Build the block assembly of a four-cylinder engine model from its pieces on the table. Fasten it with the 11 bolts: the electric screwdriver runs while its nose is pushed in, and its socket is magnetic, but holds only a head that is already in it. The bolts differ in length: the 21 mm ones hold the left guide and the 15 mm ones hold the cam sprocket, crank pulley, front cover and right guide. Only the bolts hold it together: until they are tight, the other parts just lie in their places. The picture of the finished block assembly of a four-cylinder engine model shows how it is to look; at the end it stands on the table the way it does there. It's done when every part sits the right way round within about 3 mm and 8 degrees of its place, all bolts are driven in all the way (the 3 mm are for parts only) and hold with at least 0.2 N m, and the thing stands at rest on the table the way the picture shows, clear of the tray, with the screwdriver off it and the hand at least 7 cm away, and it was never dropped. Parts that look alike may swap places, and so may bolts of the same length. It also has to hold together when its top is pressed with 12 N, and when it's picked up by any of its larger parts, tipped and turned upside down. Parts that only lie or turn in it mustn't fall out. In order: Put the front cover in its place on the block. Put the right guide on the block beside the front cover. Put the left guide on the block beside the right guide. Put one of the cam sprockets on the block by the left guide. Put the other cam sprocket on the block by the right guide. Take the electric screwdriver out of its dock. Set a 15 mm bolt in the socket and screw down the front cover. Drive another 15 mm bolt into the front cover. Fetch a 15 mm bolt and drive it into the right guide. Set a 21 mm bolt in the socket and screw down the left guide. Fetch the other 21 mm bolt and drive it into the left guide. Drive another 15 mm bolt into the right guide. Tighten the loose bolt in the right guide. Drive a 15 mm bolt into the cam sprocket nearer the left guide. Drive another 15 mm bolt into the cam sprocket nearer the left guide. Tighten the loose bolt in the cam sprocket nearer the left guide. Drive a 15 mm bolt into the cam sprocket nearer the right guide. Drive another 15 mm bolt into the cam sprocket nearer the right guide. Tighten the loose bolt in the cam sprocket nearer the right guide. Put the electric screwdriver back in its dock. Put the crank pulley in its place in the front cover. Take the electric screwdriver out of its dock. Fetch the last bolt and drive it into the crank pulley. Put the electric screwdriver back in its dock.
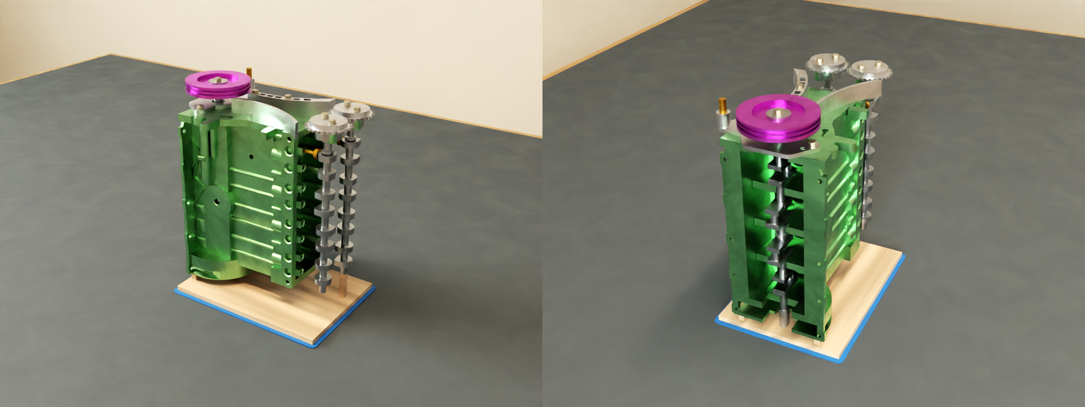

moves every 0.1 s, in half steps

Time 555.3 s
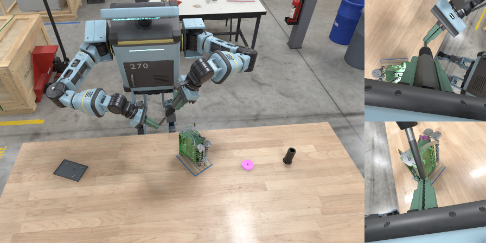C546 R472738468578562493490501400002e356711496 L492702466450587505465475590031e572676515

R499494501
R496494502
R501498499
R506500497
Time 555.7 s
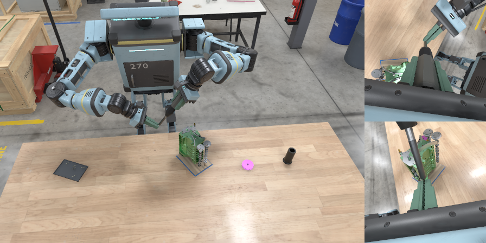C546 R472737468578562493491501400002e356711496 L492701466450587505465475590031e572676515

R503500503
R497496506
R494496500
R496496496
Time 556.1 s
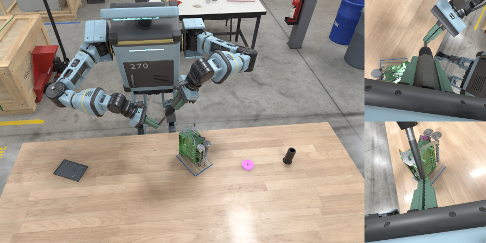C546 R471737468578562493490501400002e356711496 L492701466450586505465474590031e572676515

R500498497
R506496500
R508492500
R508488500
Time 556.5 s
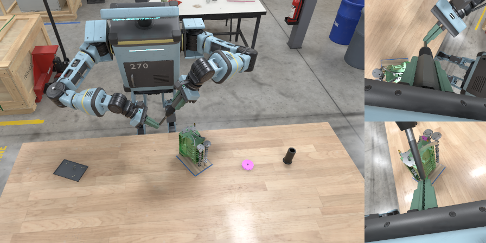C546 R472737467578562493490501400002e356711495 L493701466450587505465475590031e572676515

R506488500
R506488500498500493500
R510488501498498479500
R508490500496498472500
